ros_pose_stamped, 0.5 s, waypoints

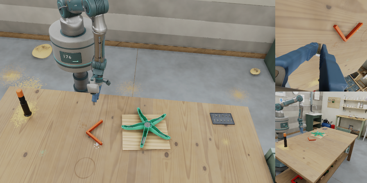R 415 205 99, 37 -11 -92, 91 -17 39, 10. Base. Camera 1512 493 1283, -71 -1 -70, -7 100 6
pose: {position: {x: 0.4153, y: 0.2053, z: 0.0990}, orientation: {x: 0.756, y: 0.624, z: 0.111, w: 0.164}}
gripper: {position: 0.0105}
base: {forward: 0.0000, left: 0.0000, turn_left: 0.000}

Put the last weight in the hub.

pose: {position: {x: 0.4288, y: 0.3207, z: 0.1084}, orientation: {x: 0.827, y: 0.509, z: 0.208, w: 0.117}}
gripper: {position: 0.0055}
